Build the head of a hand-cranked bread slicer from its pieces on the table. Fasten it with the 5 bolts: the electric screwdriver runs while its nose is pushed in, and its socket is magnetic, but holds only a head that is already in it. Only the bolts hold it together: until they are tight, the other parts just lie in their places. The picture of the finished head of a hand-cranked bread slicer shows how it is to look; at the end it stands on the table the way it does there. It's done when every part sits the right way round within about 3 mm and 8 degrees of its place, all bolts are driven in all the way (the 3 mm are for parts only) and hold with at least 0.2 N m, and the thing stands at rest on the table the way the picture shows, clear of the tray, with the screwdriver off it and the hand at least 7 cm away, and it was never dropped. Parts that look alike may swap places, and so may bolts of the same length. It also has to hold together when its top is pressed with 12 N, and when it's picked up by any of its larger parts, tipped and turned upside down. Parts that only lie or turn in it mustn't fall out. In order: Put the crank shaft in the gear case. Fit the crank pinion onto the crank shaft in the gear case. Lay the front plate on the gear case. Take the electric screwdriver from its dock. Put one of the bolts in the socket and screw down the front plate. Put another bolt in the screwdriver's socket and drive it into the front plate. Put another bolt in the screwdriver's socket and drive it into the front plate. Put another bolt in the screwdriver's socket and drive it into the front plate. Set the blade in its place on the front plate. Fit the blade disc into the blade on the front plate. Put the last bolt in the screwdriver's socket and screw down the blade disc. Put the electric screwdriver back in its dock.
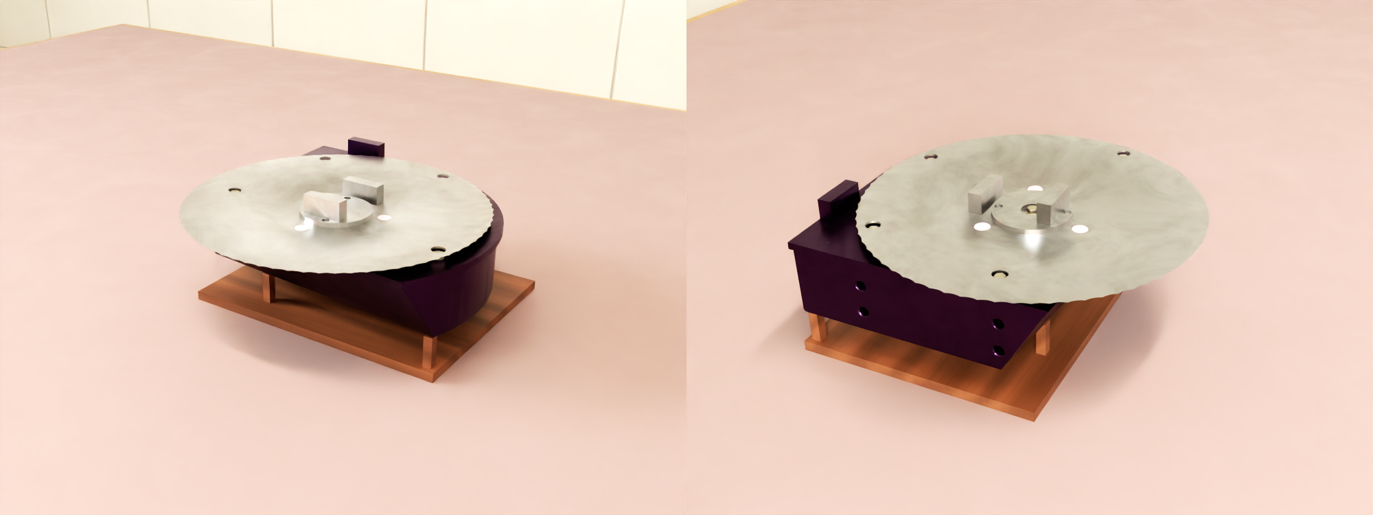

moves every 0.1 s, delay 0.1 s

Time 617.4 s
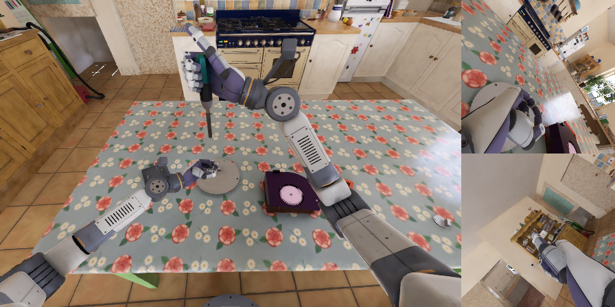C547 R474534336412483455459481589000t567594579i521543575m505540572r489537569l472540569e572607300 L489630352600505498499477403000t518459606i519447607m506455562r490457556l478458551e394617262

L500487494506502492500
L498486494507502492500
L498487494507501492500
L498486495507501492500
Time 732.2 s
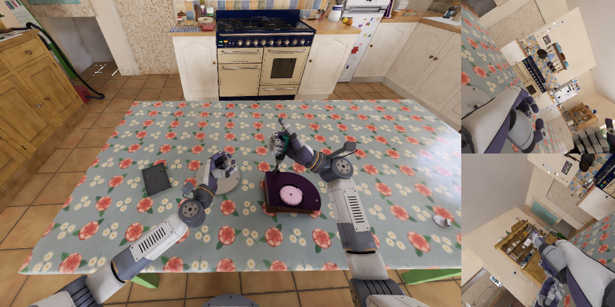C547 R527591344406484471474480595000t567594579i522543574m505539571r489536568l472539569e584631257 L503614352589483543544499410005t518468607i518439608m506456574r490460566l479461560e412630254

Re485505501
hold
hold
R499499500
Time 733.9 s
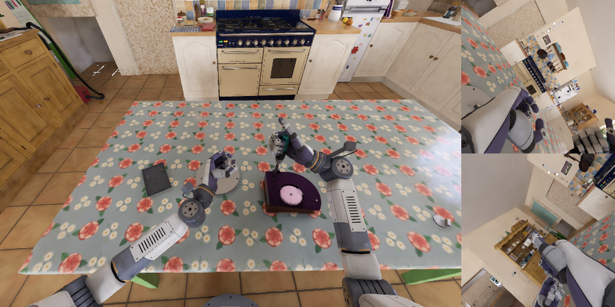C547 R527591344406484471474480595000t567594579i522543574m505539571r489536568l472539569e580632258 L503614352589483543544499410005t518468607i518439608m506456574r490460566l479461560e412630254

hold
hold
hold
hold
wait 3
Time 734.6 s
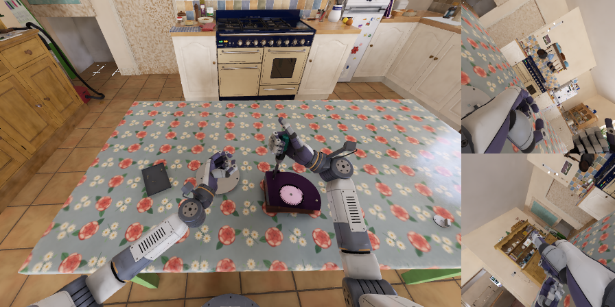C547 R527591344406484471474480595000t567594579i522543574m505539571r489536568l472539569e580632258 L503614352589483543544499410005t518468607i518439608m506456574r490460566l479461560e412630254

hold
hold
hold
hold
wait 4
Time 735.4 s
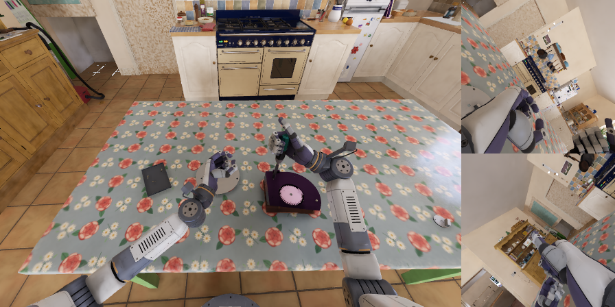C547 R527591344406484471474480595000t567594579i522543574m505539571r489536568l472539569e580632258 L503614352589483543544499410005t518468607i518439608m506456574r490460566l479461560e412630254

hold
hold
hold
hold
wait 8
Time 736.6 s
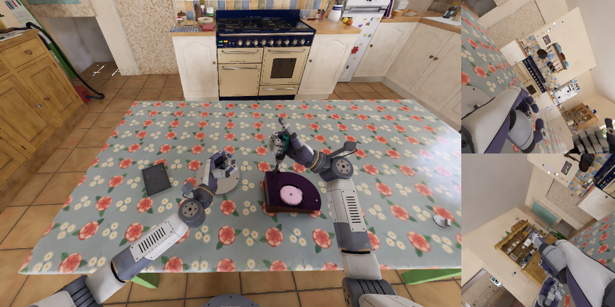C547 R527591344406484471474480595000t567594579i522543574m505539571r489536568l472539569e580632258 L503614352589483543544499410005t518468607i518439608m506456574r490460566l479461560e412630254

hold
hold
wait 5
R500500500500500501500
R501501500
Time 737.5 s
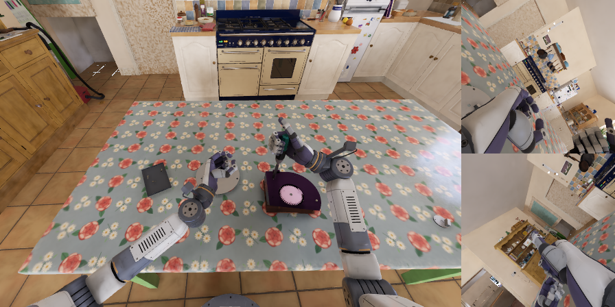C547 R527591344406484471474480595000t567594579i522543574m505539571r489536568l472539569e580632258 L503614352589483543544499410005t518468607i518439608m506456574r490460566l479461560e412630254

R501502500499500501500
R500503500
R500504500
R499505500
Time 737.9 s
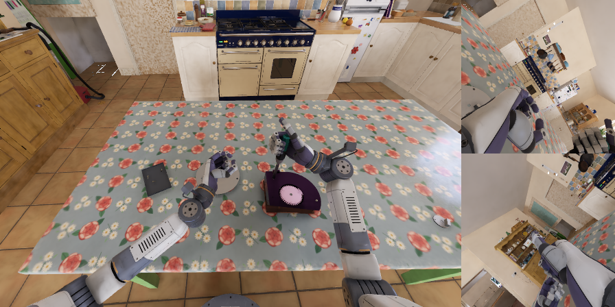C547 R528591344406484471475481595000t567594579i522543574m505539571r489536568l472539569e580632258 L503614352589483543544499410005t518468607i518439608m506456574r490460566l479461560e412630255

R499505500
hold
R500504501
hold
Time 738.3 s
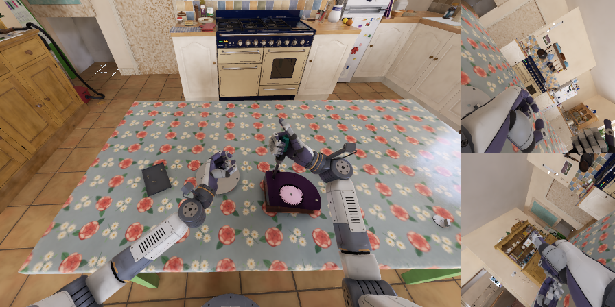C547 R528592344406484471474480595000t567594579i522543574m505539571r489536568l472539569e580633258 L503614352589483543544499410005t518468607i518439608m506456574r490460566l479461560e412630255

R500504501
R500505500
hold
hold
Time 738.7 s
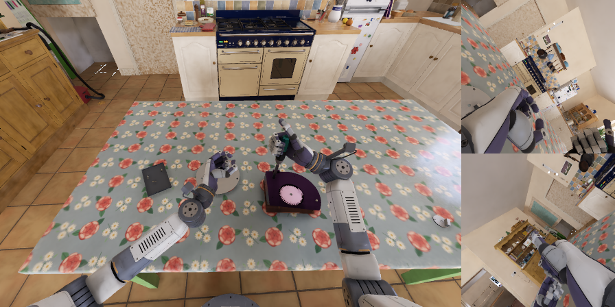C547 R528592344406484471474480595000t567594579i522543574m505539571r489536568l472539569e580633258 L503614352589483543544499410005t518468607i518439608m506456574r490460566l479461560e412630255

R500504501
R500505501
hold
hold
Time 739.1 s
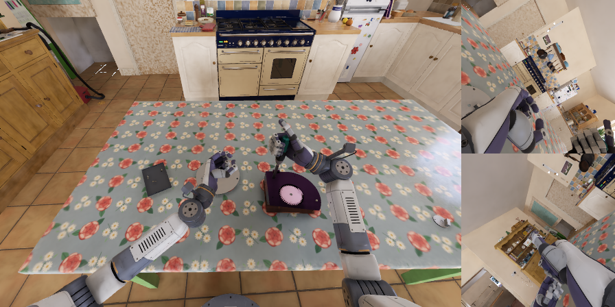C547 R528592344406484471474480595000t567594579i522543574m505539571r489536568l472539569e580633258 L503614352589483543544499410005t518468607i518439608m506456574r490460566l479461560e412630255

hold
hold
hold
R500505501
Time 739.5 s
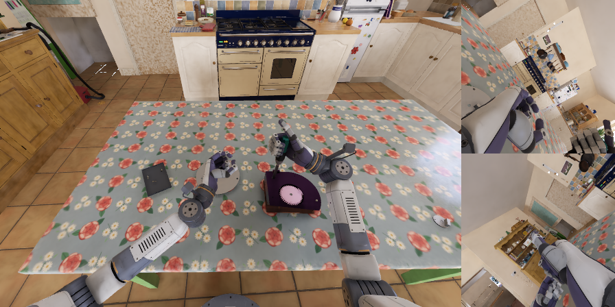C547 R528592344406484471474480595000t567594579i522543574m505539571r489536568l472539569e580633258 L503614352589483543544499410005t518468607i518439608m506456574r490460566l479461560e412630255

hold
hold
hold
hold
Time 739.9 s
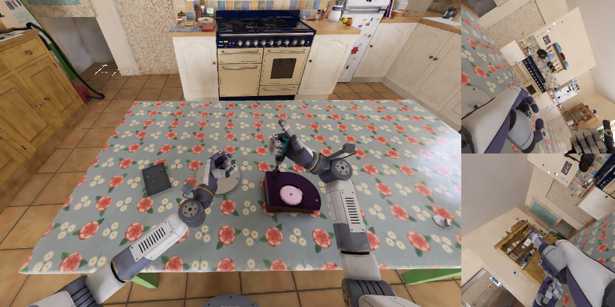C547 R528592344406484471474480595000t567594579i522543574m505539571r489536568l472539569e580633258 L503614352589483543544499410005t518468607i518439608m506456574r490460566l479461560e412630255

R500505501
hold
hold
hold
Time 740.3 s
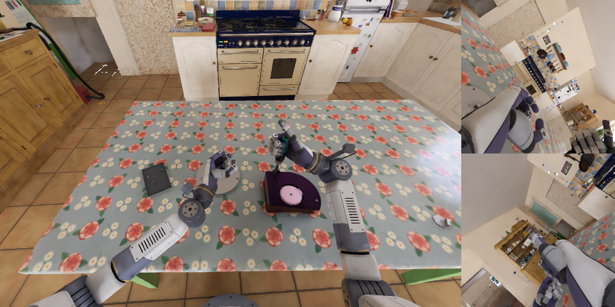C547 R528593344406484471474480595000t567594579i522543574m505539571r489536568l472539569e580633258 L503614352589483543544499410005t518468607i518439608m506456574r490460566l479461560e412630255

hold
hold
hold
hold
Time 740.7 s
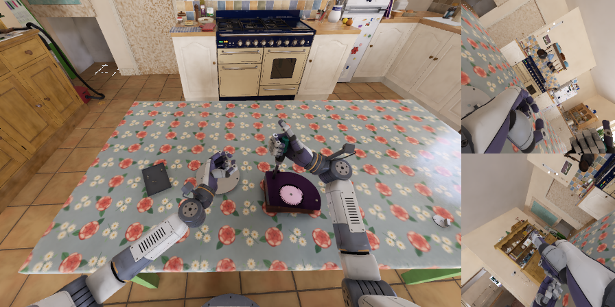C547 R528593344406484471474480595000t567594579i522543574m505539571r489536568l472539569e580633258 L503614352589483543544499410005t518468607i518439608m506456574r490460566l479461560e412630255

hold
hold
hold
R501504501i500500496r499501495
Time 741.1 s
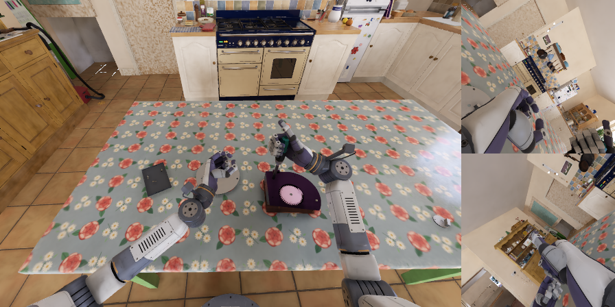C547 R528593344406484471474480595000t567594579i522542574m505539570r489536568l472539569e580633258 L503614352589483543544499410005t518468607i518439608m506456574r490460566l479461560e412630255

Rm500501494l500500497
Ri500499496
Rr500501495
hold
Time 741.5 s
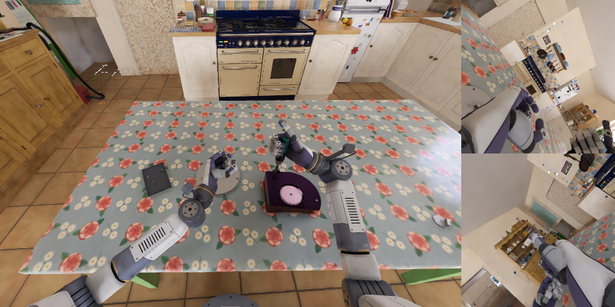C547 R528593344406484471474480595000t568594579i522542573m505538570r488535567l473538568e580633258 L503614352589483543544499410005t518468607i518439608m506456574r490460566l479461560e412630255

Rl500501496
hold
R500503501
R500499501
R500496502
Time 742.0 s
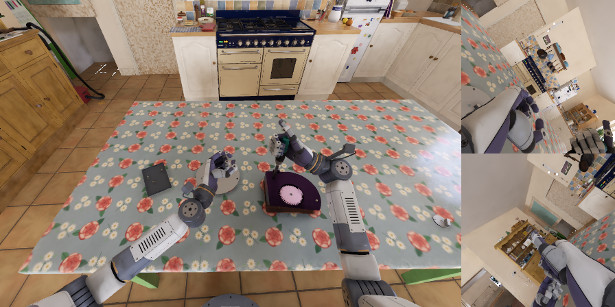C547 R528592344406484471474480595000t568594579i522542573m505538570r489535567l473538568e580633258 L503614352589483543544499410005t518468607i518439608m506456574r490460566l479461560e412630255

R500495502
R499490500
R499482498
R499480498
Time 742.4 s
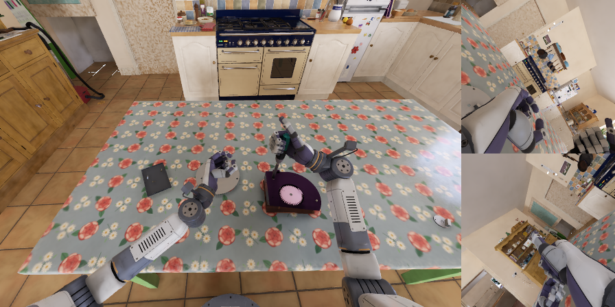C547 R527589344406483471475481595000t568594579i522542573m505538570r489535567l473538568e580632258 L503614352589483543544499410005t518468607i518439608m506456574r490460566l479461560e412630254

R499480500
R499484501
R500491501
hold
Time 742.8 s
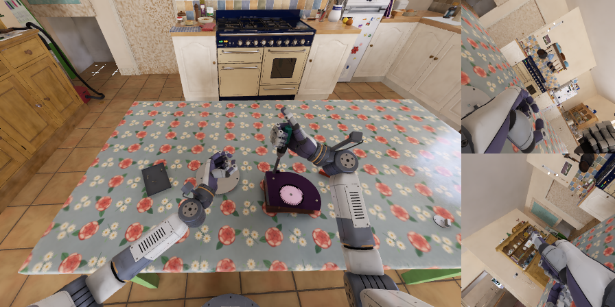C547 R527582344406483471475481595000t568594579i522542573m505538570r489535567l473538568e581631260 L503614352589483543544499410005t518468607i518439608m506456574r490460566l479461560e412630254

hold
hold
hold
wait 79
L501499501503499502500
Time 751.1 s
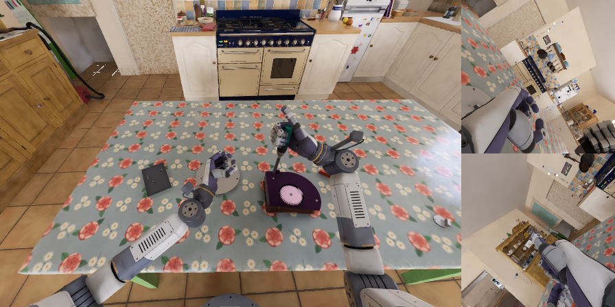C547 R527582344406482471475481595000t568594579i522542573m505538570r489535567l473538568e581631261 L503614352589483543544499410005t518468607i518439608m506456574r490460566l479461560e412630254

L505498505508497507500
L508497508515495513500
L510496511521494518500
L511495511525494520500e504494524
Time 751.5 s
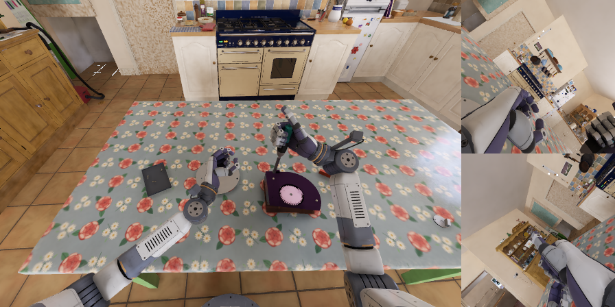C547 R527582344406482471475481595000t568594579i522542573m505538570r489535567l473538568e581631261 L506613355588488545547519414005t518468607i518439608m506456574r490460566l479461560e415631256

L512492507528495519500
L513491503530497518500
L514491498531499518500
L515492494531500517500
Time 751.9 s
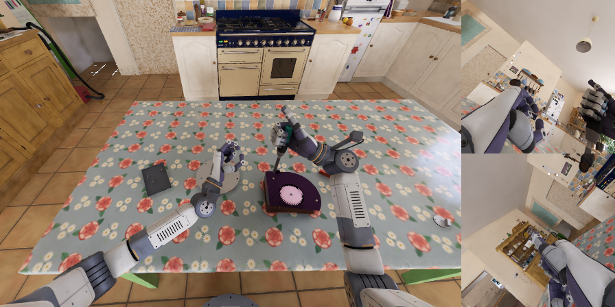C547 R527582344406483471475481595000t568594579i522542573m505538570r489535567l473538568e581631261 L511610357588493547540564434005t518468607i518439608m506456574r490460566l479461560e416628267

L515493489531502516500
L514496486531505516500
L513500485531507515500
L511504484531509515500e497476530
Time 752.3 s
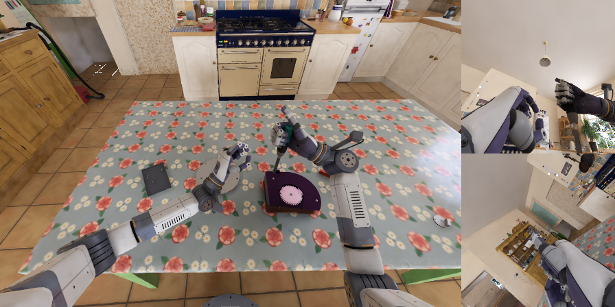C547 R527582344406482471475481595000t568594579i522542573m505538570r489535567l473538568e581631261 L517608352591494541519593470005t518468607i518439608m506456574r490460566l479461560e415621278

L510509481530511516500
L507514481529513516500
L503519481528515517500
L498524483526516517500
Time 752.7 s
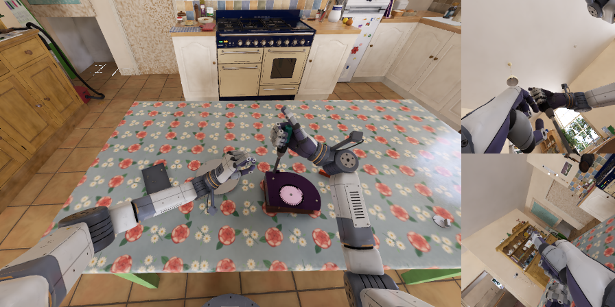C547 R527582344406482471475481595000t568594579i522542573m505538570r489535567l473538568e581631261 L521613344597501525496599512005t518468607i518439608m506456574r490460566l479461560e414612290

L492530485525517518500
L486533487524518520500
L478534489523519521500
L471535493521519522500
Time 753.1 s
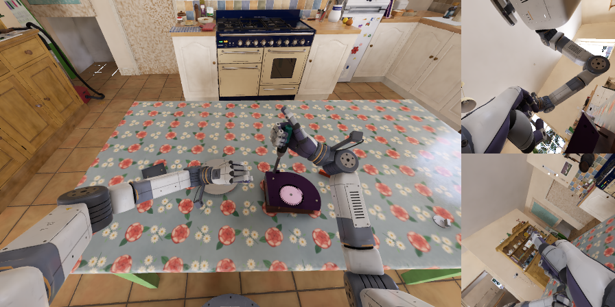C547 R527582344406482471475481595000t568594579i522542573m505538570r489535567l473538568e581631260 L517627337597523504478584550005t518468607i518439608m506456574r490460566l479461560e414602299

L465535498518518522500
L460532503516517522500e501472517
L456526506514516522500
L453518508513515523500
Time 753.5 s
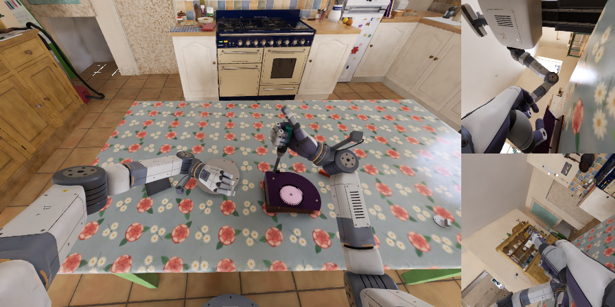C547 R527582344406482471475481595000t568594579i522542573m505538570r489535567l473538568e581631261 L501642336584553491471559575005t518468607i518439608m506456574r490460566l479461560e413591306

L452511509511513522500
L451505511509512522500
L451500512508512521500
L451497514507511521500
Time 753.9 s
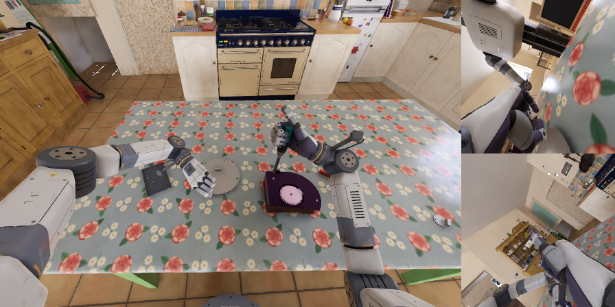C547 R527582344406483471475481595000t568594579i522542573m505538570r489535567l473538568e582631261 L479648340561578487472537588005t518468607i518439608m506456574r490460566l479461560e411579310

L453496515507509520500
L454496515506508520500e503476506
L455496516505508520500
L456497516505507519500
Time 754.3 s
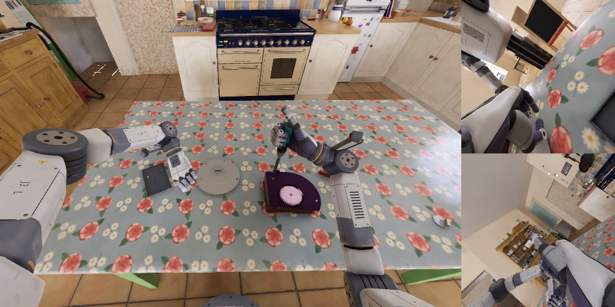C547 R527583344406482471475481595000t568594579i522542573m505538570r489535567l473538568e581632260 L457648346534593488475521595005t518468607i518439608m506456574r490460566l479461560e410570312

L455499517504506519500
L454500517504506519500
L453501515504506519500
L453503514504506519500
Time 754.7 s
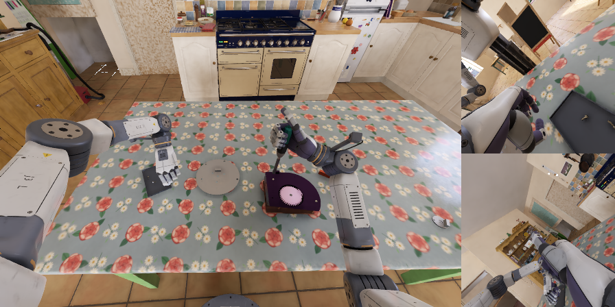C547 R527583344406482471475481595000t568594579i522542573m505538570r489535567l473538568e581631260 L437648353507599492480509598005t518468607i518439608m506456574r490460566l479461560e413565314

L457506513504505517500
L467510511503504513500
L482516507501502508500
L495517503
